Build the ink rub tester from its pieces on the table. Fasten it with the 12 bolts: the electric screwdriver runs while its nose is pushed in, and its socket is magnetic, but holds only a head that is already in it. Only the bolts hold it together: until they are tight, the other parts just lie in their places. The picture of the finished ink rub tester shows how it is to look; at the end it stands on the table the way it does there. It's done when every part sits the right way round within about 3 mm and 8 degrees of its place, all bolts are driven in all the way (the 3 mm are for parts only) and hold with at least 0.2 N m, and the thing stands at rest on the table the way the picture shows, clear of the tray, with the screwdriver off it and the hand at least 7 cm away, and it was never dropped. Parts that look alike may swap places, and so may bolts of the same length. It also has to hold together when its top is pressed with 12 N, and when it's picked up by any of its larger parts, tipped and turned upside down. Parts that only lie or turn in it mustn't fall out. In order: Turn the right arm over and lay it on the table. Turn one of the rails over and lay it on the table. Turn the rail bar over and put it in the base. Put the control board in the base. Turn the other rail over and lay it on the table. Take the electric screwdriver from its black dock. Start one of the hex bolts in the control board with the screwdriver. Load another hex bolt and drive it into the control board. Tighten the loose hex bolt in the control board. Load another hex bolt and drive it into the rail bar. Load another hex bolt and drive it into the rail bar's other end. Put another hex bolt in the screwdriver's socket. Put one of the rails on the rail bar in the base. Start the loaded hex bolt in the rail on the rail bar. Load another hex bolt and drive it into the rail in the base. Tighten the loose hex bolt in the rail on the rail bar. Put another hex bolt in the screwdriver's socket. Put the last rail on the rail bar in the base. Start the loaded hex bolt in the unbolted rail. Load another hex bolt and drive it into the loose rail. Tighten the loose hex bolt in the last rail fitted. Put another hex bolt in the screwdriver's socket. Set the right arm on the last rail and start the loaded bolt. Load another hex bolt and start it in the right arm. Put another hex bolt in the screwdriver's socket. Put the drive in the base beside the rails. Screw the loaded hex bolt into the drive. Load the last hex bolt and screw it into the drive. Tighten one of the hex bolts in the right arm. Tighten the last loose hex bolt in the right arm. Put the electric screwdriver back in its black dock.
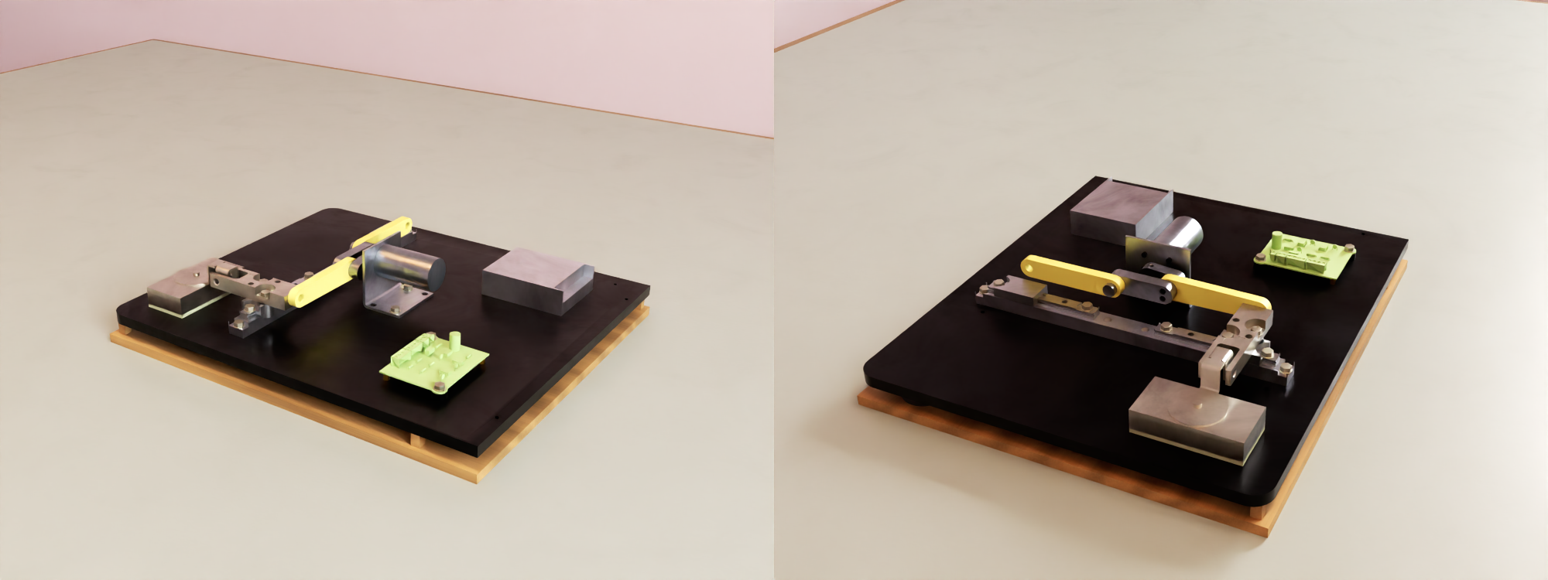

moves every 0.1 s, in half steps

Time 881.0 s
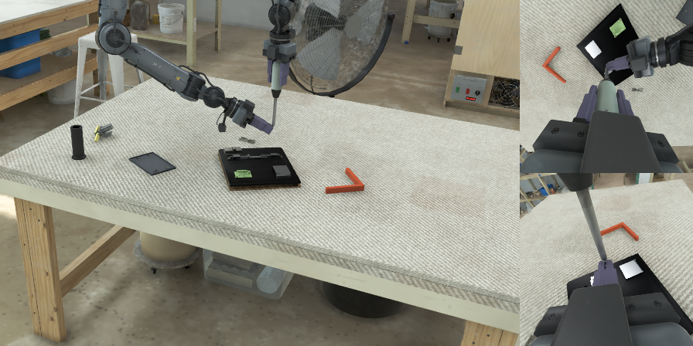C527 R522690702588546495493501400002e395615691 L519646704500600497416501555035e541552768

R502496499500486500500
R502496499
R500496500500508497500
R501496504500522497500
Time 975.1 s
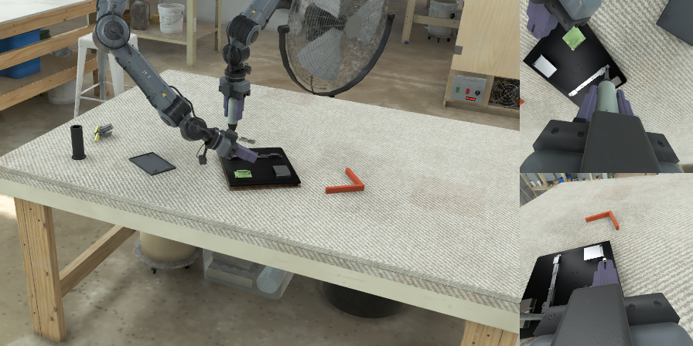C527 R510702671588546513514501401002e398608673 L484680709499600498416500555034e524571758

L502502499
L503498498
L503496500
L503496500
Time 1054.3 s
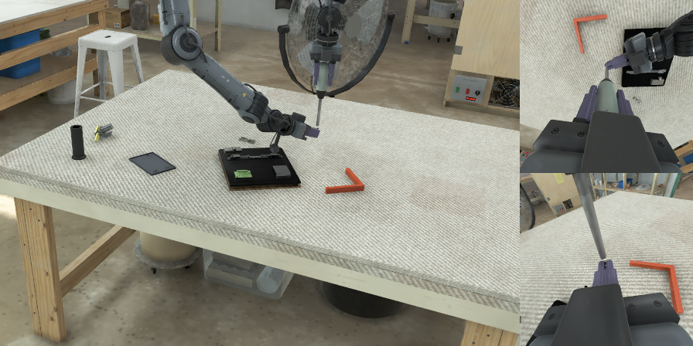C527 R560692708573538556561500421002e450610659 L555647707501600498400501496034e563552774

R497488499501484502500
R499492498
hold
R499498503
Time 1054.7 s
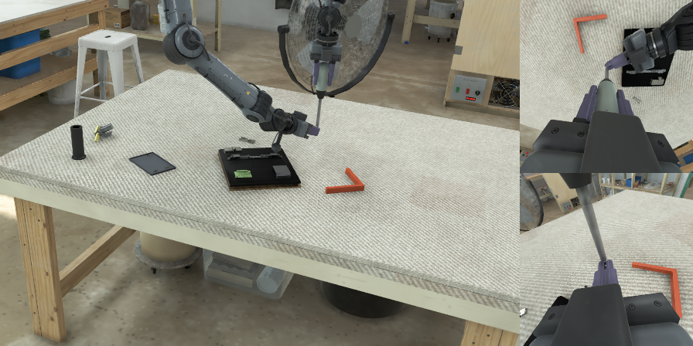C527 R559690708570538560564501423002e453608656 L555647707501600498400501496034e563552774

hold
R497498499
hold
R501498497
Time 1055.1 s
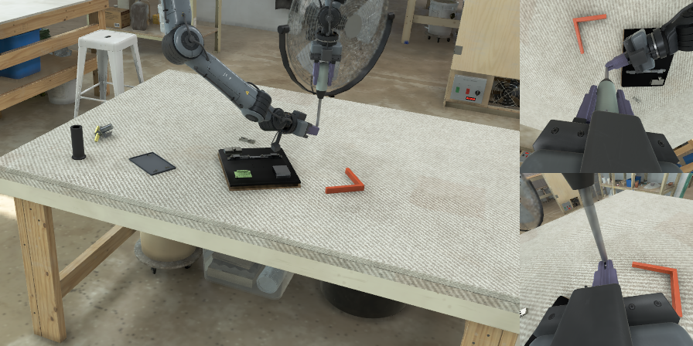C527 R559690708570539560564501423002e452608656 L555647707501600498400501496034e563552774

R504498498500494500500
R504496500500486500500
R503496501499492498500
R500498500500510500500
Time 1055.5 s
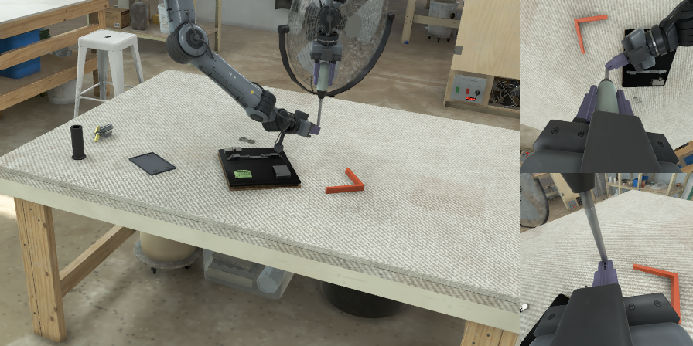C527 R560689708567538563569501427002e455607655 L555646707502600498400502496034e563552774

R496498502502522499500
R497498499500524500500
hold
R504498498499496498500
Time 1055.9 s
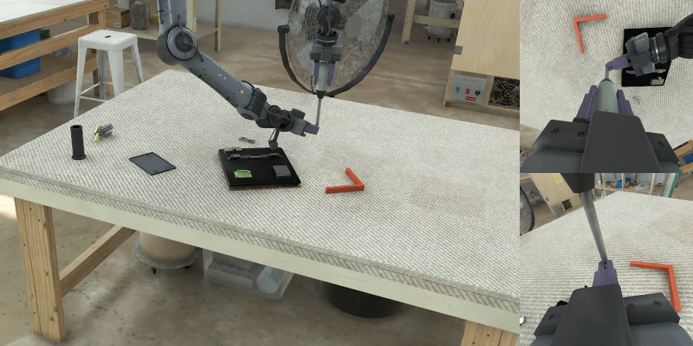C527 R559689708575539554558501419002e448609657 L555647707501600498400501496034e563552774

R503498497501490497500
R502498499
hold
hold
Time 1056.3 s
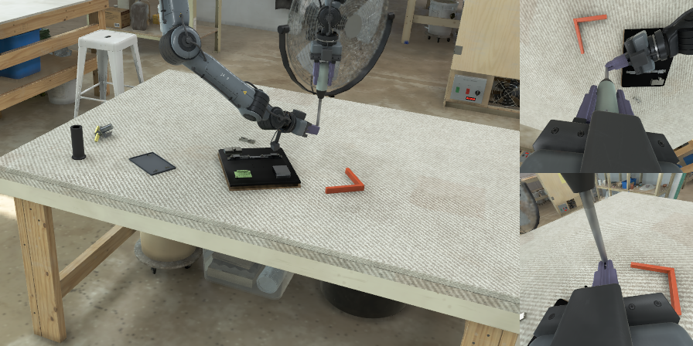C527 R559689708573538557561501421002e450609656 L555647707502600498400501496034e563552774

hold
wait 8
L500500500500504500500
L500500500500518500500
L500500500500530500500e502486495
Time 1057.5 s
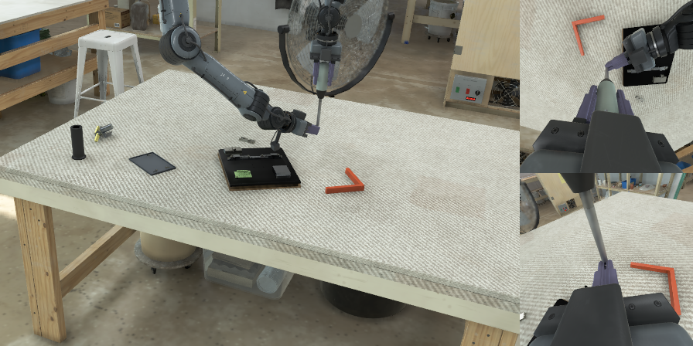C527 R559689707573538557561501421002e450609656 L555647707501600498400502505034e563551774

L500500500500536500500
L500498500500536500500
L500498500501536502500
L500500500501532502500
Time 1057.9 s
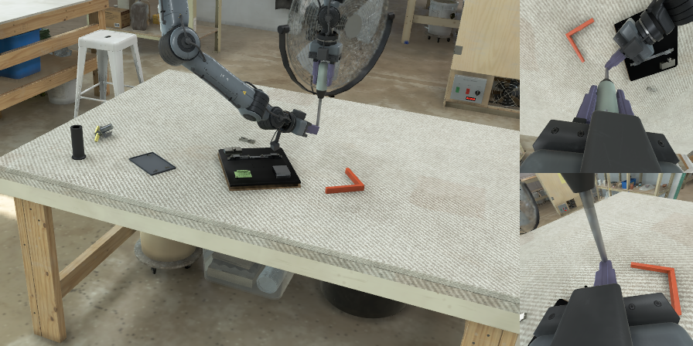C527 R559689708573538557561501421000e449609656 L555646708501600498405501532034e564549773

L499500498500518500500
hold
hold
hold
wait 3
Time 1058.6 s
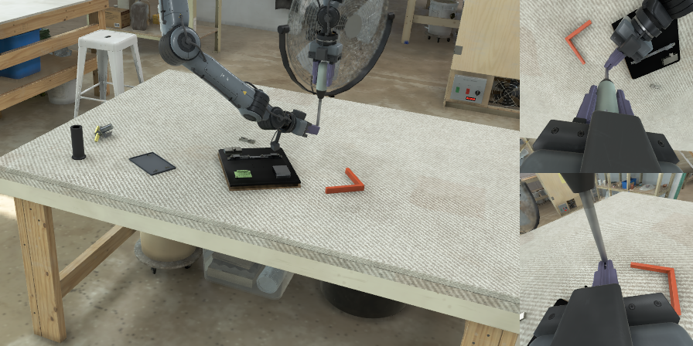C527 R559689707573538557561501421002e450609656 L555646707501600498407502536034e564548773

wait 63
R500498500500500500514
R502500499500500500509
hold
R500500500
hold
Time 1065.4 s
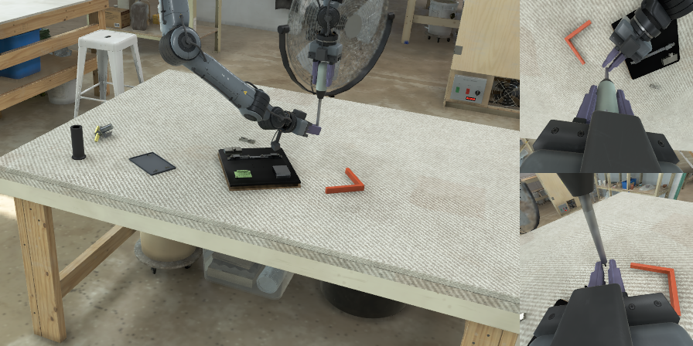C527 R560689708573538557561501421011e450609656 L555647707501600497407502536034e564548773

hold
hold
R497504497
R489508494
R481510487
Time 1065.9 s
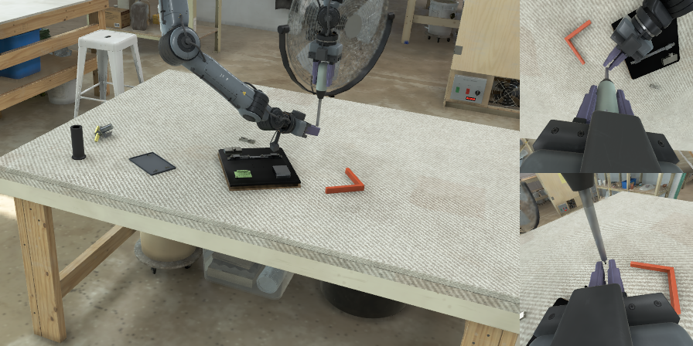C527 R558690707573538557561501421011e449609656 L555647708501600498407501536034e564548773

R476508480
R479500483 L504498505
R489488490 L509500516
R497484499 L519500533
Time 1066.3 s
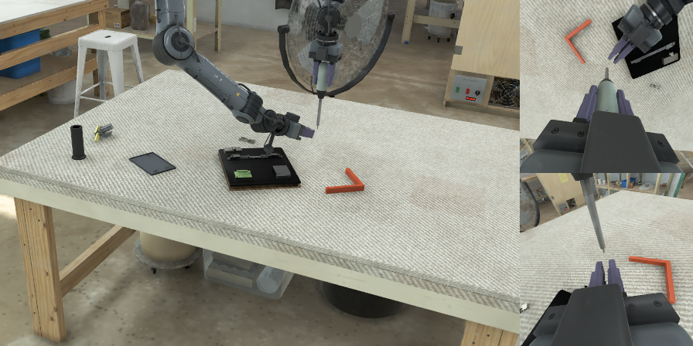C527 R554690703573538557561501421011e445608653 L555647709501600497407502536034e564548774

L528498553
L535498572
L542502584e522488578
L544506588
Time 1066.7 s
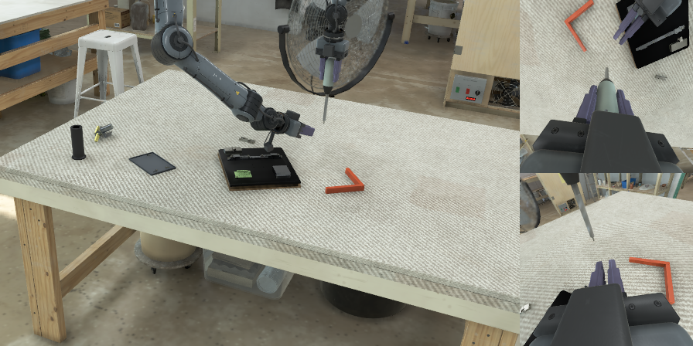C527 R554689704573538557561501421011e445608653 L563647724501600497407502536034e569547789

L539506588
L536506589
L536502589e505486581
L538500590
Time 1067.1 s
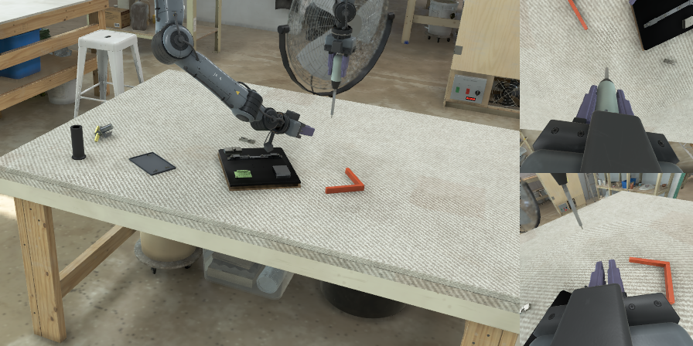C527 R554689704573538557561501421011e445608653 L571649744501600497407502536034e571545807

L538502590
L538502584
L535500572
L526498554
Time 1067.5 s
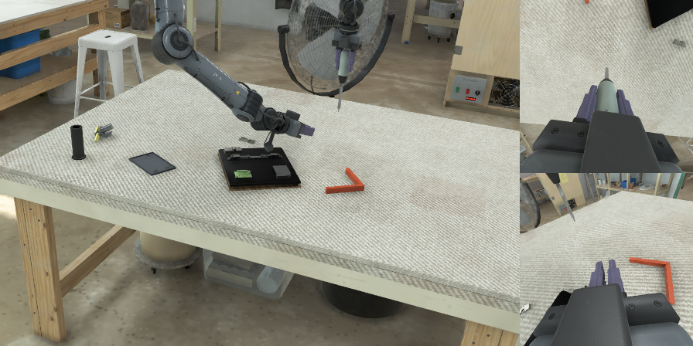C527 R554689704573538557561501421011e445608653 L580649762501600497407502536034e569543823

L516498535e495490524
L506498517
L502498505
hold
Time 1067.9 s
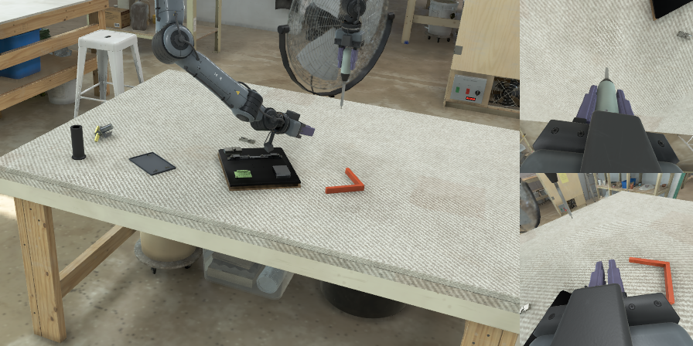C527 R554689704573538557561501421011e445607653 L582649767501600497407502536034e569542827

hold
hold
hold
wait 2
B497504505
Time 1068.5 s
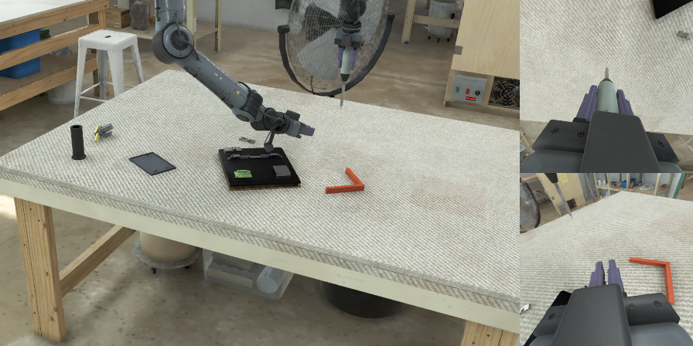C527 R554689704573538557561501421011e445607653 L582649767501600498407502536034e569542827

B488513516
B477524531
B469533543
B465538548
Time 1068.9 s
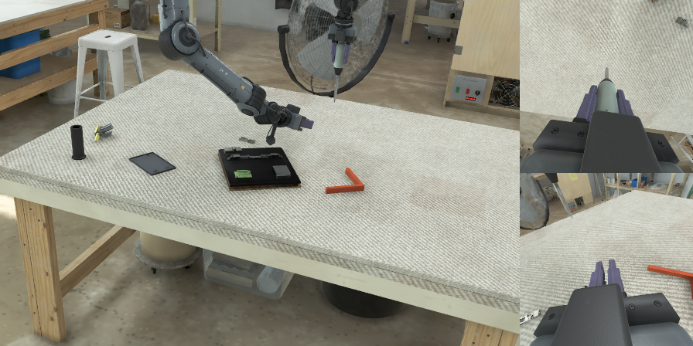C527 R554689724568538563568501427011e450607665 L576649789501600498404502528034e558542848

B465537548
R499500498 B470531541
Re502500491 B479522529
B491510513
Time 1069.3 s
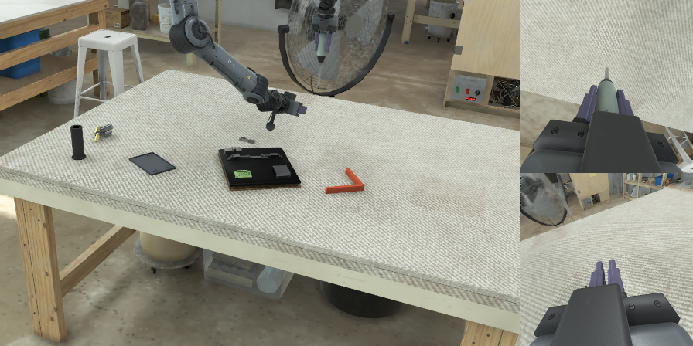C527 R549689756559538571576501435011e454607683 L563650824501600498401502516034e538542879

hold
hold
hold
hold
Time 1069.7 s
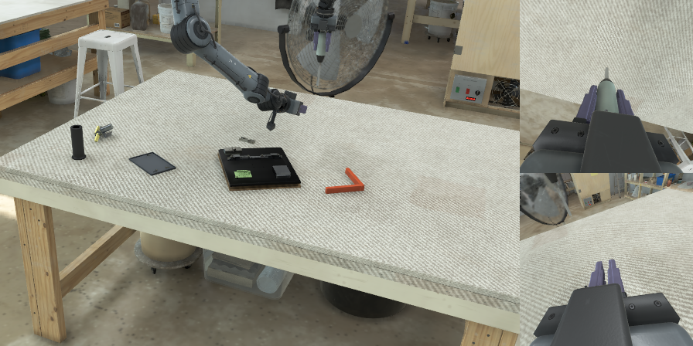C527 R550689755559538571577501436011e454607683 L564649823501600498401502516034e538542879

hold
hold
hold
hold
hold
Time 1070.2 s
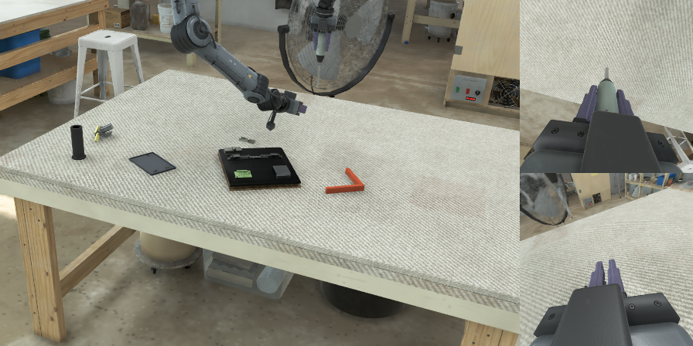C527 R550689756559538571577501436011e454607683 L563649823501600498401502516034e538542880

hold
hold
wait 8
R498502500498500500504
R492506502495500503500
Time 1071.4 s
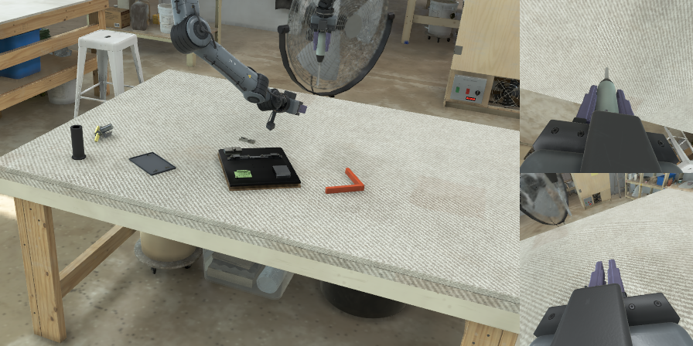C527 R550689756559539571577500436011e454607683 L563649823501600498401502516034e538542880

R480514502488498509514
R462524506479496515500
R449532509470494521519
R435536514463494526500
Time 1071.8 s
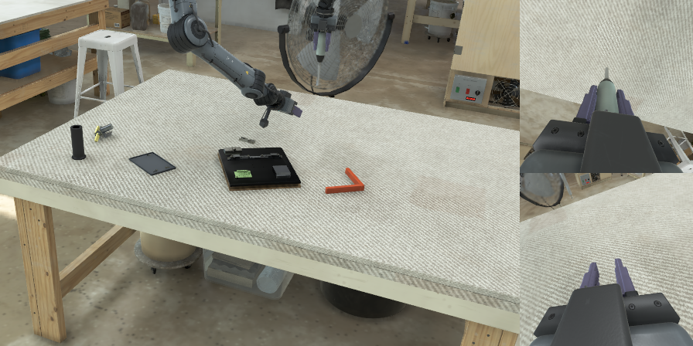C527 R542695757552555565578499438038e452606680 L563649823501600498401502516034e538542880

R430540517457494529515
R426546516455492530500
R427546513455492530514
R426546509456492532500
